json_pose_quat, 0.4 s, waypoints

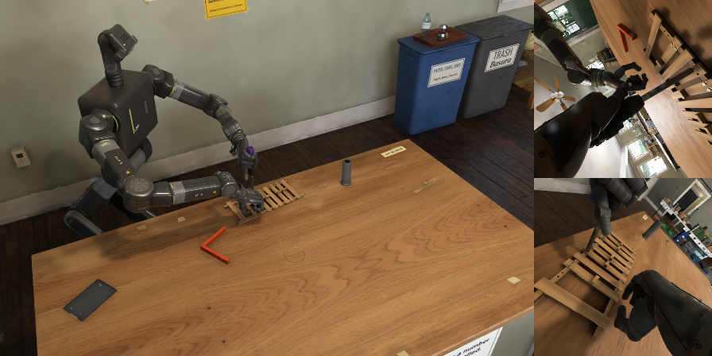R 569 -137 802, -1 0 -100, 67 75 0, 4, tips 17 33 106, 18 60 108, 6 43 74, -10 40 66, -22 39 59. L 579 -2 927, 95 -16 -26, 19 98 7, 0, tips 64 -97 79, 21 -29 72, 5 -27 62, -11 -25 57, -29 -45 74. Base. Camera 1045 -1456 2001, -24 77 -59, 96 26 -5
{"right": {"position": [0.569, -0.137, 0.802], "rotation": [0.002, -0.356, -0.934, 0.001], "gripper": 0.004, "thumb": [0.017, 0.033, 0.106], "index": [0.018, 0.060, 0.108], "middle": [0.006, 0.043, 0.074], "ring": [-0.010, 0.040, 0.066], "little": [-0.022, 0.039, 0.059]}, "left": {"position": [0.579, -0.002, 0.927], "rotation": [0.607, 0.096, 0.789, -0.030], "gripper": 0.000, "thumb": [0.064, -0.097, 0.079], "index": [0.021, -0.029, 0.072], "middle": [0.005, -0.027, 0.062], "ring": [-0.011, -0.025, 0.057], "little": [-0.029, -0.045, 0.074]}, "base": [0.000, 0.000, 0.000]}

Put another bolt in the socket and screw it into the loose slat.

{"right": {"position": [0.570, -0.137, 0.801], "index": [0.018, 0.061, 0.108], "ring": [-0.010, 0.040, 0.065], "little": [-0.021, 0.040, 0.059]}, "left": {"position": [0.580, -0.001, 0.922], "rotation": [0.609, 0.097, 0.787, -0.028], "thumb": [0.064, -0.096, 0.080], "index": [0.022, -0.029, 0.069], "middle": [0.005, -0.029, 0.062], "ring": [-0.011, -0.026, 0.054]}}
